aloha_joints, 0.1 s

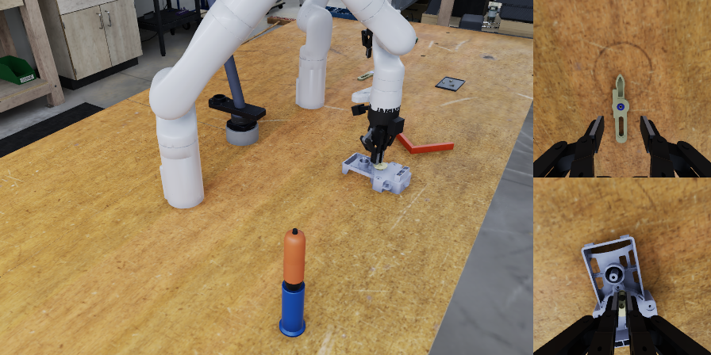R joints 39 42 -6 93 6 45 -68, 425 15 68, 0 0 -100, 34 94 0, 8. L joints -58 31 28 118 -23 37 25, 138 703 84, 0 0 -100, 98 -22 0, 50. Camera 752 -1003 692, -46 69 -56, 84 55 -1
[-1.015, 0.537, 0.488, 2.055, -0.409, 0.639, 0.429, 0.59, 0.689, 0.734, -0.107, 1.628, 0.103, 0.784, -1.190, 0.10]

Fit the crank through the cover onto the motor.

[-1.015, 0.537, 0.488, 2.054, -0.409, 0.639, 0.429, 0.59, 0.682, 0.735, -0.113, 1.632, 0.109, 0.780, -1.171, 0.05]
